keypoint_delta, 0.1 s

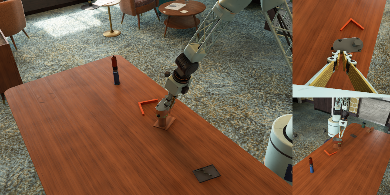R 65 994 1350, -26 92 28, 70 -2 71, 10. Base. Camera 1161, -3 57 82, 100 6 0

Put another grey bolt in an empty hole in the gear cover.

R500506500508500507493501492
